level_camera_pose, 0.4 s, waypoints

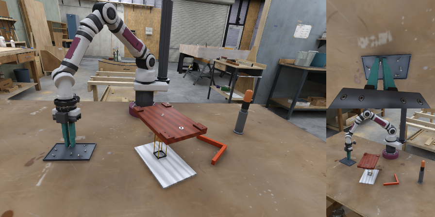R -321 392 542, 0 100 -8, 100 0 -4, 10. Camera 407, 3 38 92, 100 -7 0
R420598386500600492600500496010

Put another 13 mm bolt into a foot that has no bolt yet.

R420597385500600492600500496000
